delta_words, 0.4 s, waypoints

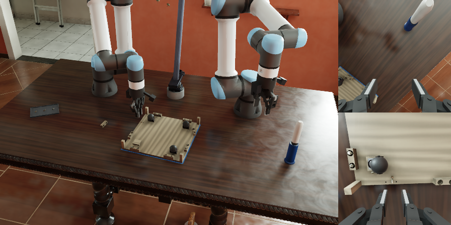R -150 998 1478, 2 100 -1, -35 -1 -94, 26. L 379 779 1198, 1 100 1, 43 0 -90, 63. Camera 1075, 0 56 83, 100 -1 0

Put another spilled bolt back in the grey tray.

R right 13 down 11 tipaway 1 tipleft 1 L right 0 tipaway 0
